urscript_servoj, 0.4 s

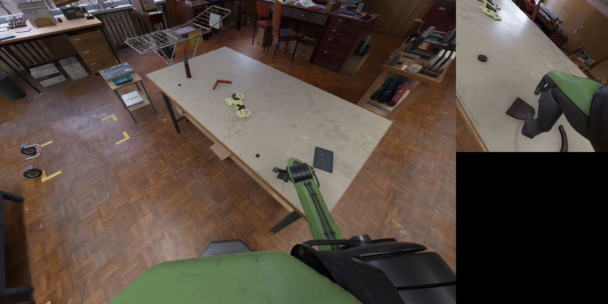R joints -5 24 108 -71 38, 459 -331 793, 2 -4 -100, 87 -49 4, 30, tips 16 16 107, 16 78 108, 6 43 74, -10 40 66. Torso joints 721. Base. Head -5 54. Camera 123 -7 1467, 59 -5 -81, -9 -100 0
servoj([-0.0823, 0.4240, 1.8839, -1.2371, 0.6679])
rq_move(175)
set_thumb([0.016, 0.016, 0.107])
set_index([0.016, 0.078, 0.108])
set_middle([0.006, 0.043, 0.074])
set_ring([-0.010, 0.040, 0.066])
set_torso([0.721])
set_base([0.000, 0.000, 0.0000])
set_head([-0.0861, 0.9407])

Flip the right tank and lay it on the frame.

servoj([-0.0818, 0.4167, 1.8542, -1.2319, 0.6749])
rq_move(176)
set_ring([-0.010, 0.040, 0.065])
set_base([0.000, 0.000, -0.0006])
